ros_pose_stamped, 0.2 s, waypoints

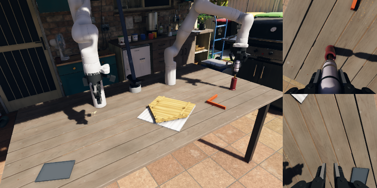R 439 -398 251, 0 0 -100, 94 -33 0, 14. L 451 650 212, 1 1 -100, -86 -50 -1, 32. Camera 1196 -536 641, -80 39 -46, 47 88 -7
right_pose: {position: {x: 0.4389, y: -0.3984, z: 0.2506}, orientation: {x: 0.815, y: 0.580, z: -0.001, w: 0.001}}
right_gripper: {position: 0.0142}
left_pose: {position: {x: 0.4510, y: 0.6500, z: 0.2121}, orientation: {x: -0.867, y: 0.498, z: -0.002, w: 0.007}}
left_gripper: {position: 0.0318}

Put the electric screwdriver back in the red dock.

left_pose: {position: {x: 0.4506, y: 0.6491, z: 0.1951}, orientation: {x: -0.867, y: 0.498, z: -0.002, w: 0.008}}
left_gripper: {position: 0.0000}
